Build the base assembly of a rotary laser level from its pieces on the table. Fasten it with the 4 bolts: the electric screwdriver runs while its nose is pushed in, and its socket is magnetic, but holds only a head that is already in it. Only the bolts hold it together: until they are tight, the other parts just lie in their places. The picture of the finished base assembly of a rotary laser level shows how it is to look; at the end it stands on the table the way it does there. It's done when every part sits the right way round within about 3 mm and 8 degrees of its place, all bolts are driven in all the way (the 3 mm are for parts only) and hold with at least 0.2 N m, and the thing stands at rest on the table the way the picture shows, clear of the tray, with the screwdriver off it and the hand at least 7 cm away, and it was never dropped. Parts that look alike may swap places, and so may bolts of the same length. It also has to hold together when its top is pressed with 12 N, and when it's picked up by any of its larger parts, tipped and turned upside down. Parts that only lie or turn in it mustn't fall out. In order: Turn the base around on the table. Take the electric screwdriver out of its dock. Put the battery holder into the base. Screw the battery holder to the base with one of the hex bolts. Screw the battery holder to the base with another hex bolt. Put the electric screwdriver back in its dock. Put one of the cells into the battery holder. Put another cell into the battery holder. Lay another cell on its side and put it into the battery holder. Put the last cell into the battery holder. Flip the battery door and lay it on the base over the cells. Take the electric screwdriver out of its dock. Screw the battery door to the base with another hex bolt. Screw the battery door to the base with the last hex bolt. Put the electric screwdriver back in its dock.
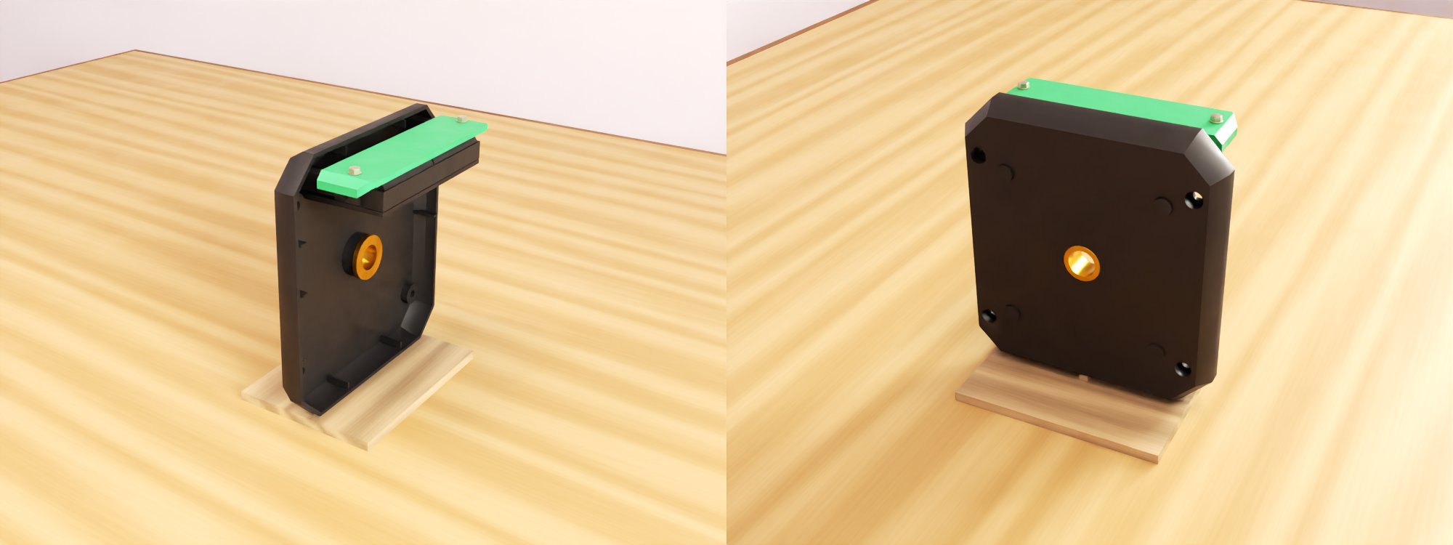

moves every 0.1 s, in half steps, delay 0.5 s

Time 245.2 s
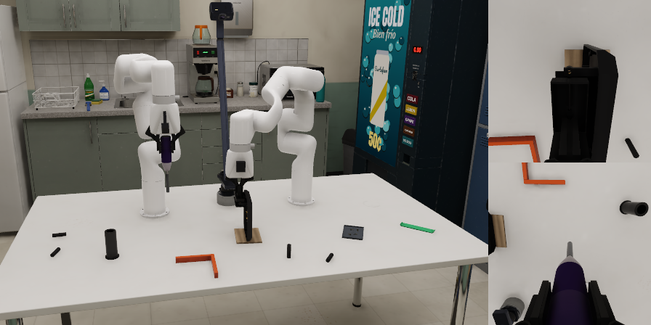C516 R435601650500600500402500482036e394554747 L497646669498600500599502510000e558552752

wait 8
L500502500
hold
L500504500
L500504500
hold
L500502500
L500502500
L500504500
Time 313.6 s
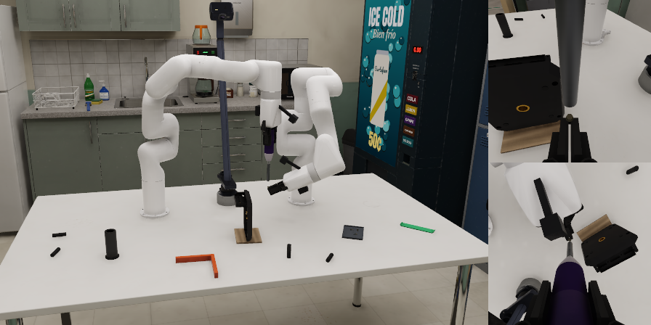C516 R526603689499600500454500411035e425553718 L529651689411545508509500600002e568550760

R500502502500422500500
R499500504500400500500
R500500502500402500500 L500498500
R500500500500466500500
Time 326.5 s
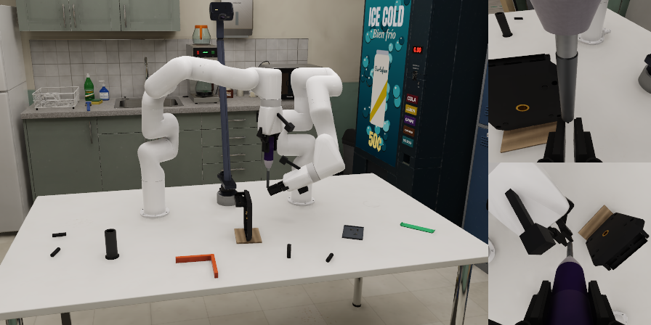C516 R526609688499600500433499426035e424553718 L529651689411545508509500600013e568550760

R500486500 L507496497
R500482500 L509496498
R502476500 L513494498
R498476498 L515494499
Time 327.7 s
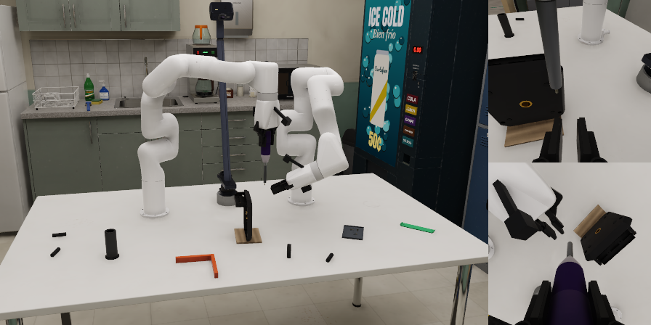C516 R521602684500600500432500426035e421552719 L532650688411545508509500600014e569550760

R467508471 L433458487498488491500
R481522484 L433468488498488491500
R491516492 L438488492500490492500
R498500498500502500500 L450510494499492496500
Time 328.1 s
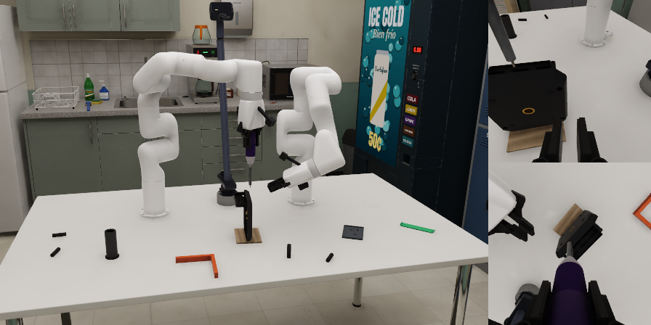C516 R506600670500600500431500427035e415551723 L527646687412547506507500600014e568550765

L464524497498494498500
L476528499
L488520500
hold
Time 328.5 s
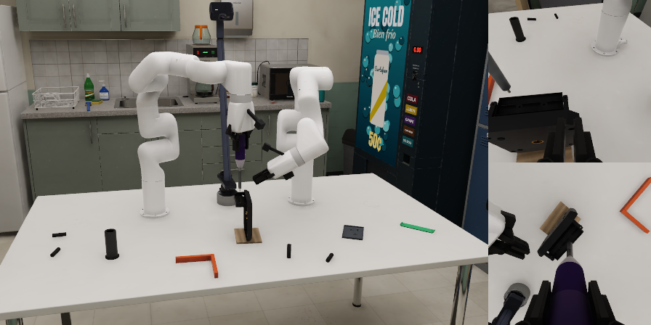C516 R499602664500600500431500428035e412550724 L512638684415553500500500600008e567551776

hold
L500500500
hold
hold
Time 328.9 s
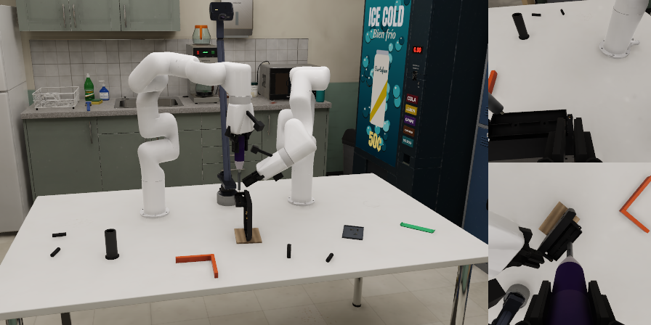C516 R498603663500600500430500428035e412550724 L504642683416555496496500600008e566551774

hold
hold
hold
hold
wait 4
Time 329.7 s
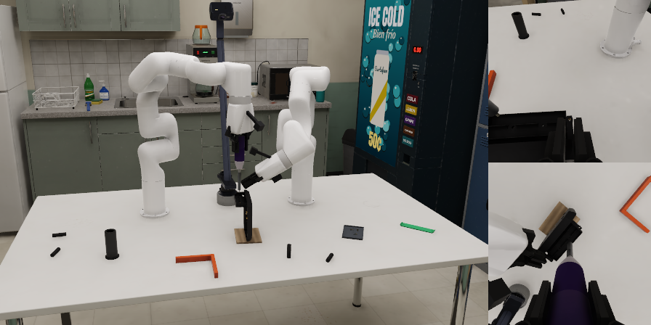C516 R498603663500600500430500428035e412550724 L504643683416555496495501600008e566551773

hold
hold
hold
hold
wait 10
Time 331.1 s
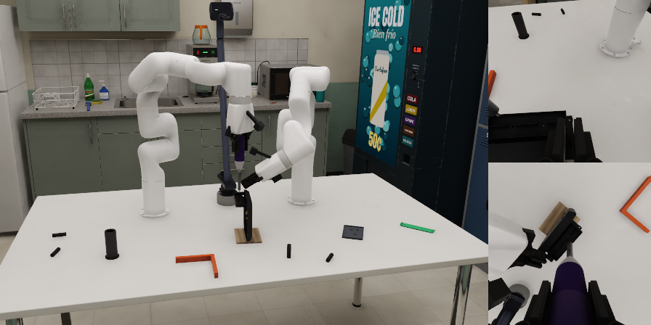C516 R498603663500600500430500428035e412550724 L504643683416555496495501600008e566551773

hold
hold
hold
hold
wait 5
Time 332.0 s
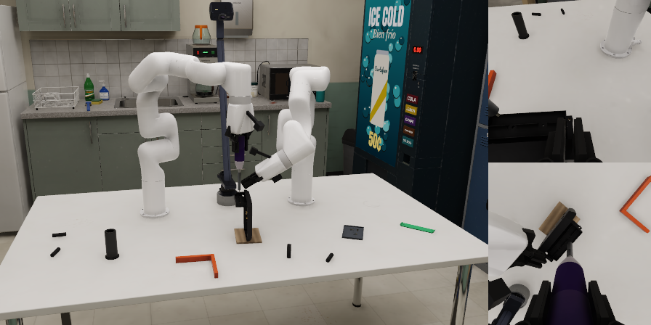C516 R498603663500600500430500428035e412550724 L504643683416555496495501600008e566551773

hold
hold
hold
hold
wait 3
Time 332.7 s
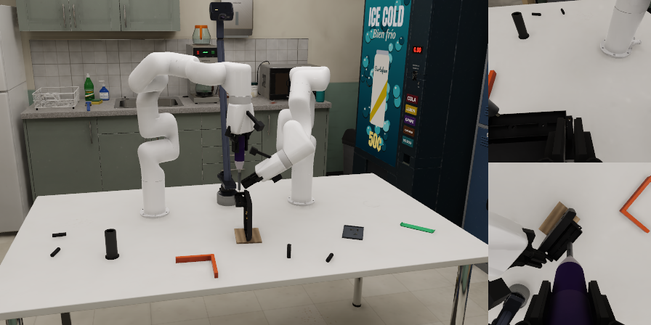C516 R498603663500600500430500428035e412550724 L504643683416555496495501600008e566551773

hold
hold
hold
hold
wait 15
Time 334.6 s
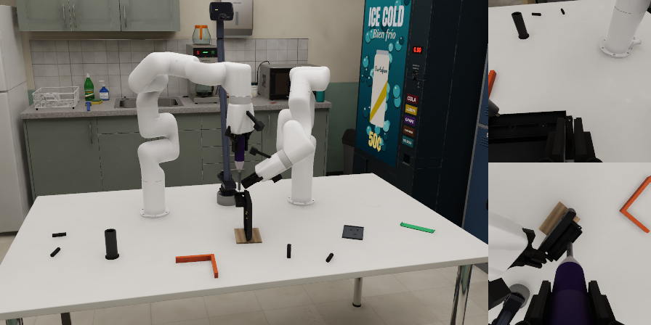C516 R498603663500600500430500428035e412550724 L504643683416555496495501600008e566551773

hold
hold
hold
hold
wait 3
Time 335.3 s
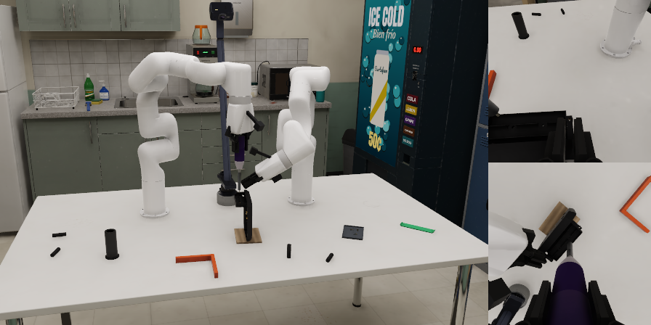C516 R498603663500600500430500428035e412550724 L504643683416555496495501600008e566551773

hold
hold
hold
hold
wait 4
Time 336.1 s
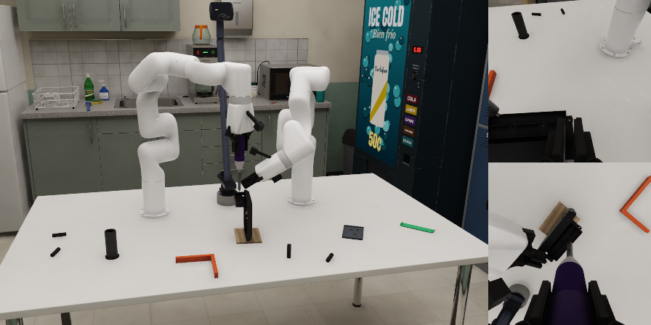C516 R498603663500600500430500428035e412550724 L504643683416555496495501600008e566551773

hold
hold
hold
hold
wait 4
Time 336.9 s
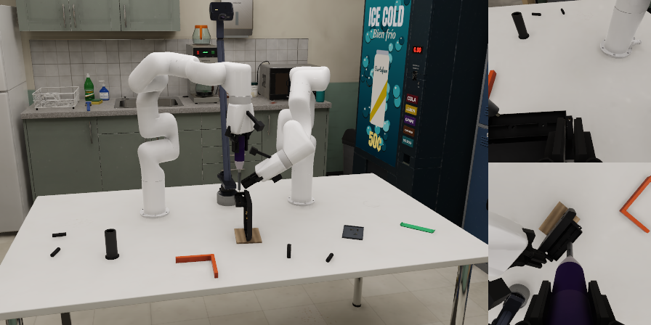C516 R498603663500600500430500428035e412550724 L504643683416555496495501600008e566551773

hold
hold
hold
hold
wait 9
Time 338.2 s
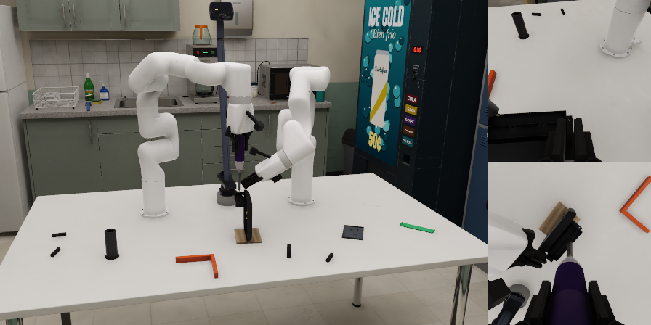C516 R498603663500600500430500428035e412550724 L504643683416555496495501600008e566551773

hold
hold
hold
hold
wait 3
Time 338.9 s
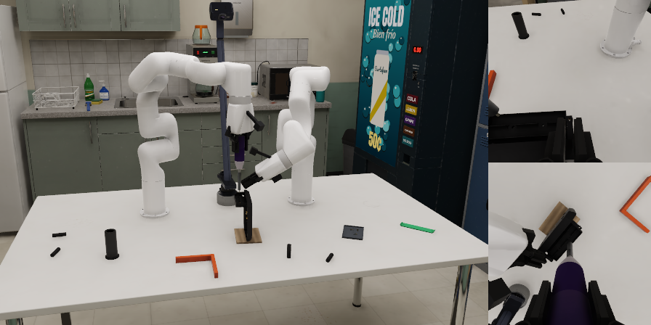C516 R498603663500600500430500428035e412550724 L504643683416555496495501600008e566551773

hold
hold
hold
hold
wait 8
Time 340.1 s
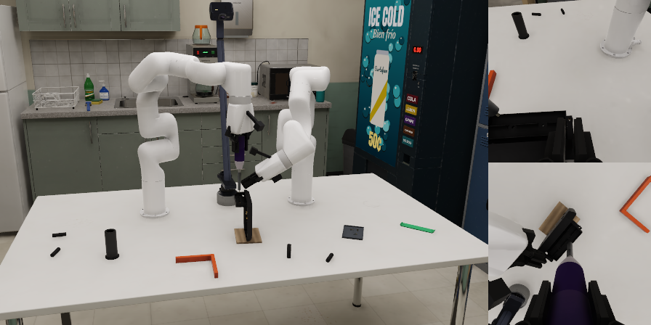C516 R498603663500600500430500428035e412550724 L504643683416555496495501600008e566551773

hold
hold
hold
hold
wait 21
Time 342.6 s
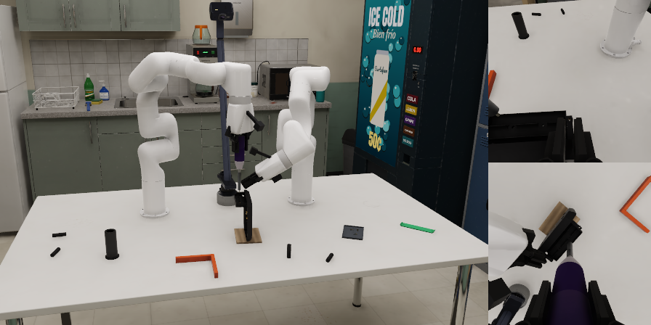C516 R498603663500600500430500428035e412550724 L504643683416555496495501600008e566551773

hold
hold
hold
hold
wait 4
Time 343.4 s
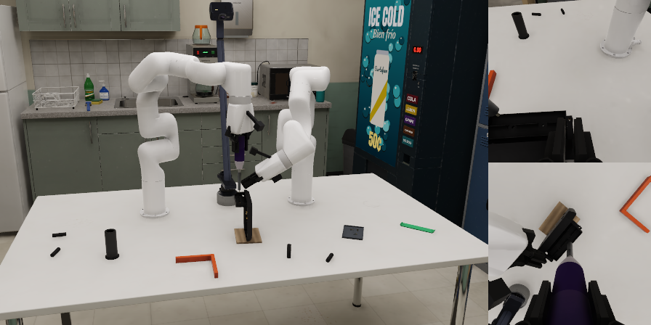C516 R498603663500600500430500428035e412550724 L504643683416555496495501600008e566551773

hold
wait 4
R500500500
R500504502
R500508502
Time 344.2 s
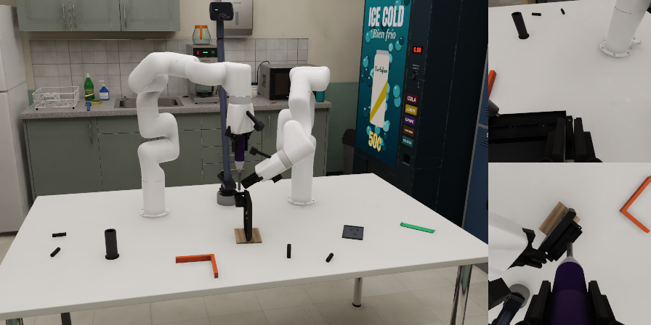C516 R498603663500600500430500428035e412550724 L504643683416555496495501600008e566551773

R500510502498500498500
R498510502
R498508500
R500508500
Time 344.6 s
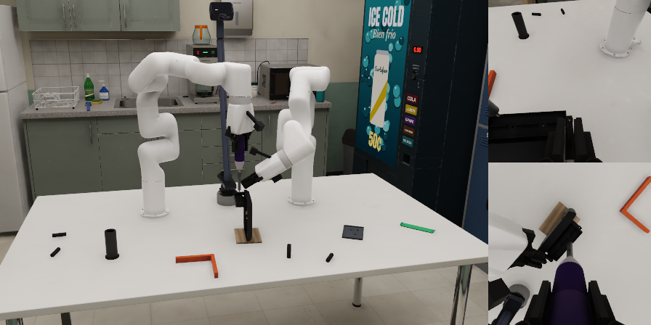C516 R498603663500600500430500428035e412550724 L504643683416555496495501600008e566551773

R500510500
R500510502
R500508500
R502508500
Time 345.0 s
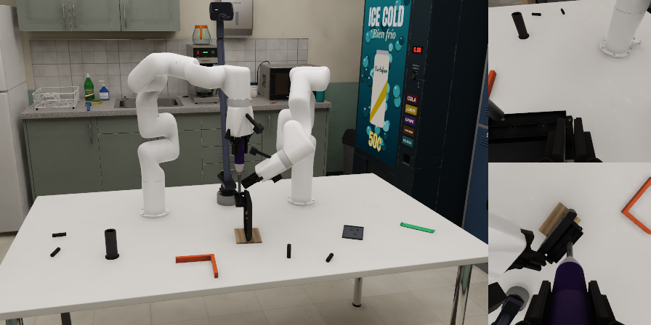C516 R498606664501600500430500428035e411550725 L504643683416555496495501600008e566551773

R500508500
R500510500
R500510500
R500508500
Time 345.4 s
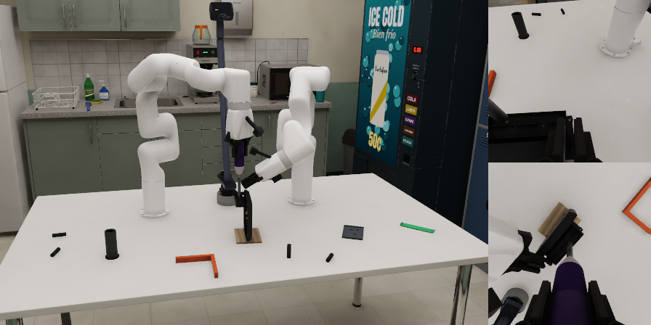C516 R498608664501600500430500428035e411550726 L504643683416555496495501600008e566551773

R500504500
R500500500
R498502502
R500502502
